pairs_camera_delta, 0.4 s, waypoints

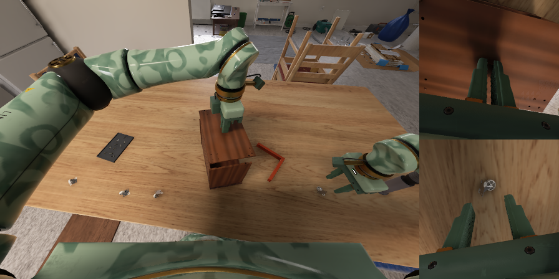R 438 153 487, -1 58 81, -4 -81 58, 40. L 48 -39 442, 0 59 80, 19 79 -58, 7. Base. Head 0 54. Camera 566, 0 -59 -81

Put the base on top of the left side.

R: position x=+0 y=+0 z=+0 rotation rx=+0.1 ry=+0.0 rz=+0.0 | L: position x=+1 y=+10 z=+11 rotation rx=+0.0 ry=+0.1 rz=-0.3 grip=-7 | base forward=+0 left=+0 turn_left=+0.0 | head pan=+0.0 tilt=-0.1
